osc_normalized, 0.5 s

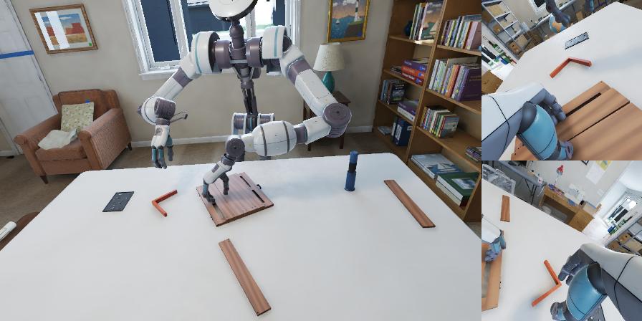R 556 -253 176, 0 0 -100, 100 0 0, 47, tips 21 24 153, 30 91 154, 6 91 154. L 587 1 40, -4 6 -100, -64 76 8, 47, tips 21 -24 153, 30 -91 155, 6 -91 155. Base. Camera 1489 433 760, -83 -28 -49, -28 96 -9

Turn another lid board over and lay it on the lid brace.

[0.000, 0.000, 0.000, 0.000, 0.000, 0.000, 0.21, 0.000, 0.000, 0.000, 0.000, 0.000, 0.000, 0.000, 0.000, 0.000, 0.005, 0.004, 0.016, 0.000, 0.000, 0.000, 0.21, 0.000, 0.000, 0.000, 0.000, 0.000, 0.000, 0.000, 0.000, 0.000, 0.000, 0.000, 0.000]
